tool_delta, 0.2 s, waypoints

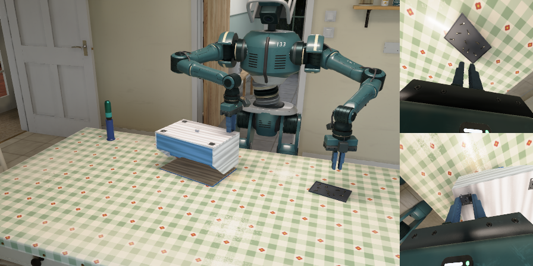R 135 552 1469, 1 100 0, -58 1 -82, 26. L 525 623 1247, 0 100 0, 100 0 -7, 12. Base. Camera 757, 0 36 93, 100 0 0

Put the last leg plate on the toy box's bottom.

R500499508500500500498 L500500500 B500500500
